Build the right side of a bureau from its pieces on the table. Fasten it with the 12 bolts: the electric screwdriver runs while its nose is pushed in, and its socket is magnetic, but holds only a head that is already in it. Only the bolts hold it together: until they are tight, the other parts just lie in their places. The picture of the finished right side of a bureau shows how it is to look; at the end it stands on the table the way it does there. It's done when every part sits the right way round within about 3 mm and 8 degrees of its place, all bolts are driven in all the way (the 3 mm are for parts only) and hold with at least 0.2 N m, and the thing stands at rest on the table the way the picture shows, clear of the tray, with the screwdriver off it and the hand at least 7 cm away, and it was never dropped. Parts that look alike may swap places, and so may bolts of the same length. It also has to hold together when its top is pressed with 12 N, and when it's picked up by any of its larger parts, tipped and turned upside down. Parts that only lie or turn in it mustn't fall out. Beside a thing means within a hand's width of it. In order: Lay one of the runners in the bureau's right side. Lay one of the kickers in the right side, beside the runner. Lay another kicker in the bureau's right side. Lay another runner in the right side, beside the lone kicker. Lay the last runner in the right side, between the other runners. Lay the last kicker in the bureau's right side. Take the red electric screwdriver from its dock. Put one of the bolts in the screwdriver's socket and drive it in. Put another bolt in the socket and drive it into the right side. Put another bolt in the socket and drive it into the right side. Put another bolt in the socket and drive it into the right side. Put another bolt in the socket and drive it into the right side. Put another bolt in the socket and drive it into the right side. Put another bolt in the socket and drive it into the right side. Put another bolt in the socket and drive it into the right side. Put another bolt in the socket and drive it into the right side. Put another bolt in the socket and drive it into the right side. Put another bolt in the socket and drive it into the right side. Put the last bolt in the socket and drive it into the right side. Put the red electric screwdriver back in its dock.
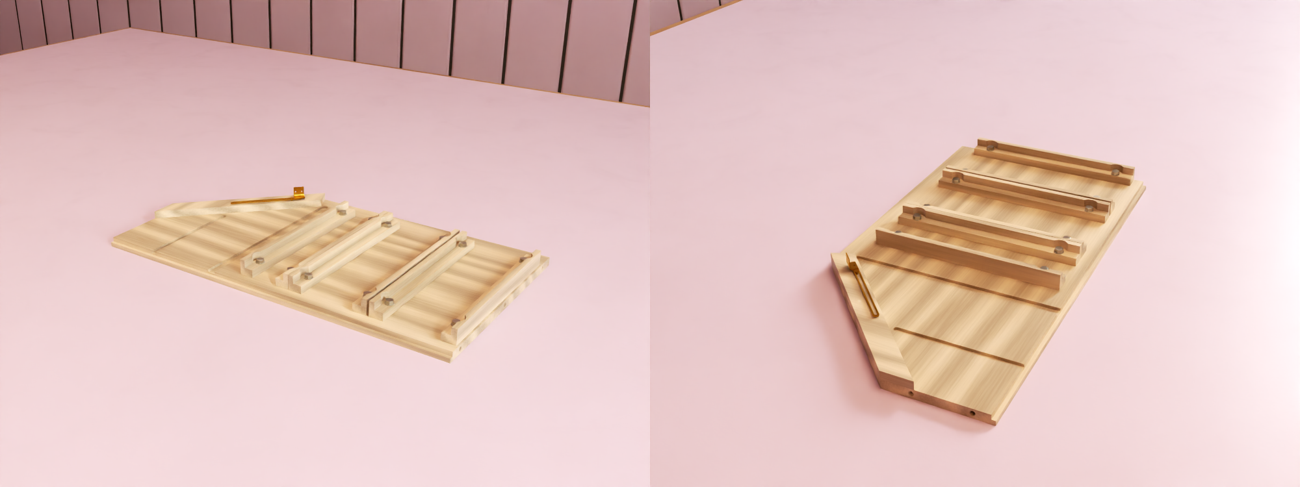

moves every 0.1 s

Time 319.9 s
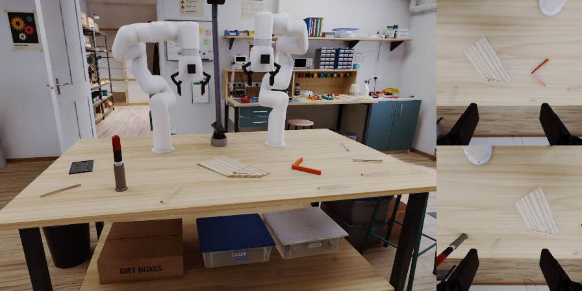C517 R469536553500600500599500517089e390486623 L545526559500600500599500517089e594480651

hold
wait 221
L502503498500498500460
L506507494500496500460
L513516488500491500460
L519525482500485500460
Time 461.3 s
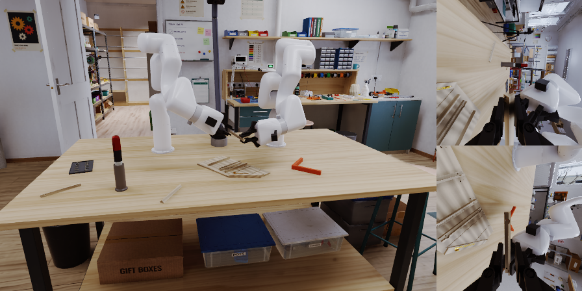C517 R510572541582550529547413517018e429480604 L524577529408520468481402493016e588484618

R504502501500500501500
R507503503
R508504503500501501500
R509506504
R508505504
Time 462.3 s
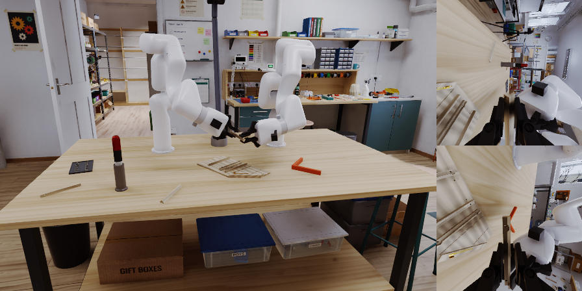C517 R515575543581551529548414516018e431481604 L524577529408520468481402493016e588484618

R500500500
hold
hold
hold
hold
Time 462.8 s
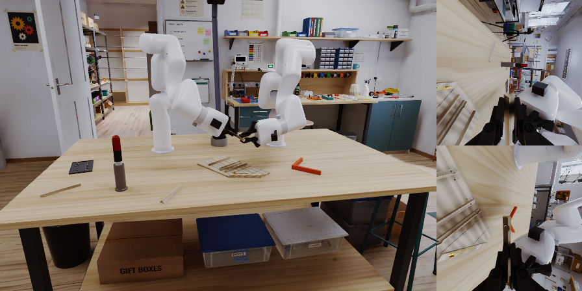C517 R515575543581551528548414517004e431481604 L524577529408520468481402493016e588484618

hold
hold
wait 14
L500500500500500500513
hold
hold
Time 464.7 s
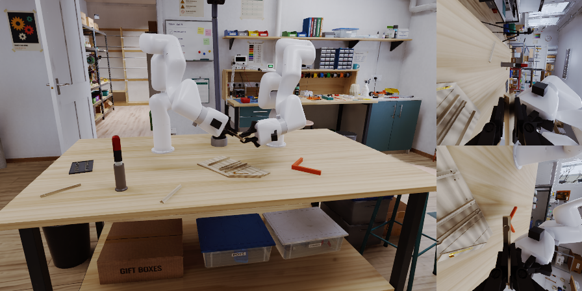C517 R515575543581551528548414517003e431481604 L524577529408520467481402493018e588484618

hold
hold
hold
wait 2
L502499500
L506498502
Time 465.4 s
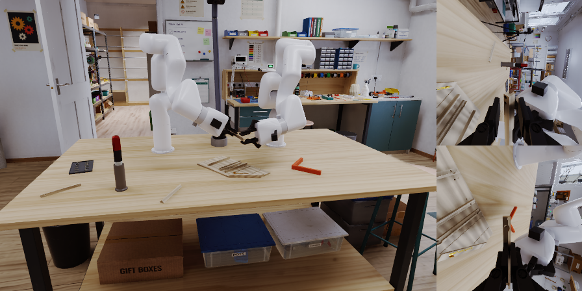C517 R515575543581551528548414517003e431481604 L525577529408520468481402493029e588484618

L513498504
L521498507501500498500
R500500500499499501500 L530497509502500495489
R499502501496497502500 L538500507504500488500
R497505504491493504500 L544507506507501481500
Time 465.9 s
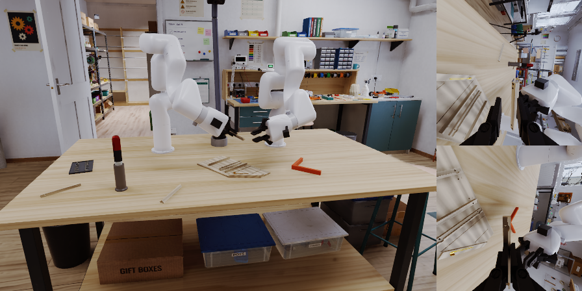C517 R514576543579554529549416522003e431481604 L539577533411533469469406489020e587481625

R495510507485487506500 L549510505509501475500
R494513508480482509500 L552513505511500472500
R493514509478478510500 L552515505511500470500
R492514508478475510500 L554515504511500469500
R492516510480472511500 L553515504511500470500
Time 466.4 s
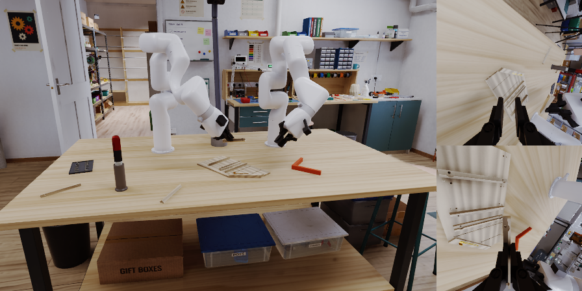C517 R510583548558576531543440567003e430480606 L567584536440577479428436474018e584479635

R493516510482472511500 L548512503509500473500
R492515510484471510500 L536510503507500479500
R492514509486470510500 L524505501504500486500
R493515509489468510500 L512502501503501493500
R493516510491467511500
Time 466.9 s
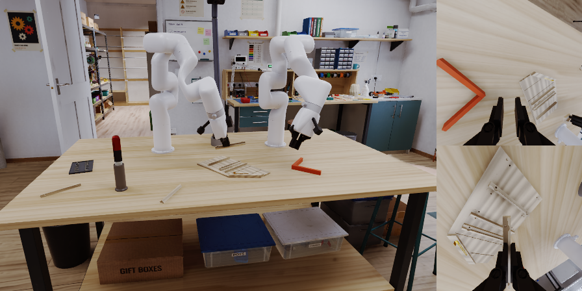C517 R506591552524591532505465594003e434481606 L581588537462591487414459469018e585479635

R492516510493466511500e521505498 L500500500500500499500
R493514511495466510500
R492514511498466510500
R492514510501467510500
R493515509503468510500
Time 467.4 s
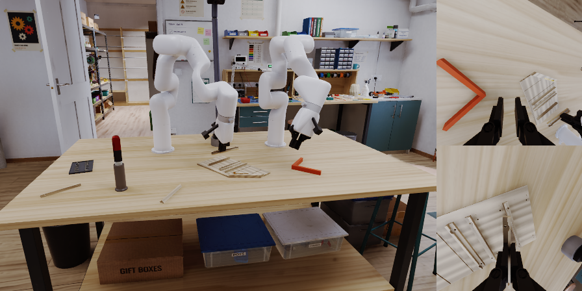C517 R502599558487594532455466582003e445484604 L581588537462592487414460469018e584479635

R493516508504472509500
R495518505504480507500
R497519504503488504500
R498517501502494502500
R500512500
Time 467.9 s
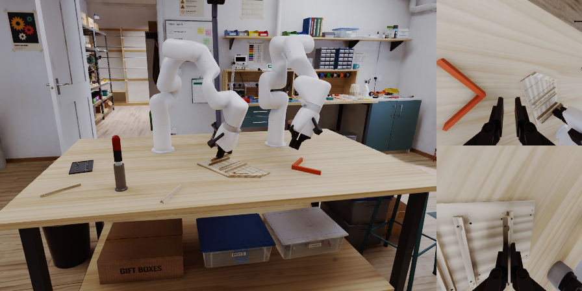C517 R501607560471590531438457565003e455489601 L581588537462592487414460469018e584479635

R501506500
hold
hold
hold
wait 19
R499501500
